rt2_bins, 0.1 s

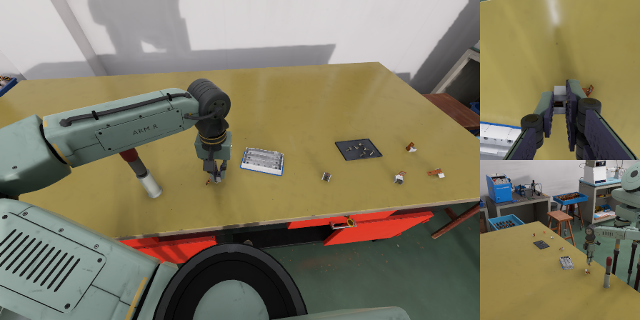R 566 19 93, 0 1 -100, 19 98 1, 12. Base. Camera 232 -9 556, 63 -7 -77, -11 -99 0

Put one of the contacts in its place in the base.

0 137 113 128 128 128 123 255 128 128 128
